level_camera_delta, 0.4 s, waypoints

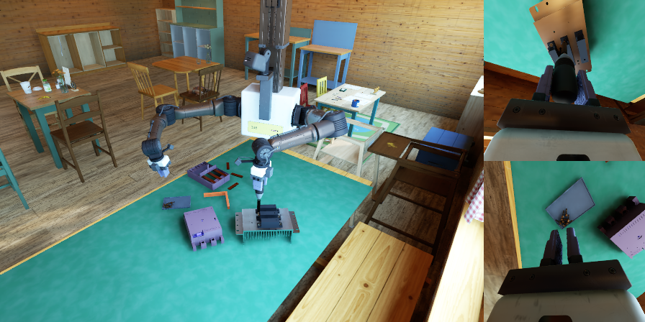R -390 825 1215, 17 97 16, 94 -11 -33, 12. L 81 733 997, -2 100 0, 47 0 88, 37. Base. Camera 1024, 0 53 85, 100 0 0

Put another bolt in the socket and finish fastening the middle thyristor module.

R506504502491439484500 L500498499500500500464 B500500500
